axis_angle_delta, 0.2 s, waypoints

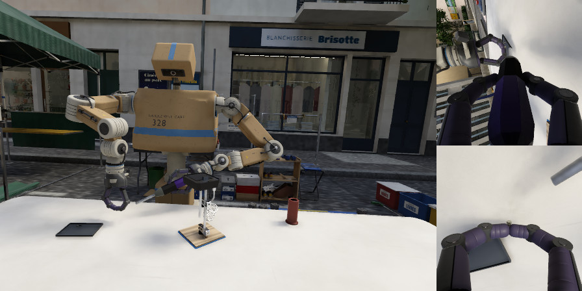R 401 -132 40, 0 0 -100, 29 96 0, 0, tips 0 -7 129, 0 6 129. L 292 49 108, 47 -81 -35, -15 32 -93, 27, tips 0 24 146, 0 -20 145. Base. Camera 1155 258 409, -99 -3 -14, -4 100 4

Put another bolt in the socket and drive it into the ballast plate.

right position: 1.3 -1.1 0.6; rotation: 0.00 0.00 -1.00 22.0; gripper: 0.0; thumb: 0.0 0.4 -0.3; index: 0.0 -0.9 -0.6
left position: 2.7 -1.6 0.1; rotation: -0.45 0.34 0.83 0.2; gripper: 1.3; thumb: 0.0 -2.7 -1.1; index: 0.0 3.5 -1.8
base: 0.0 -0.1 0.0
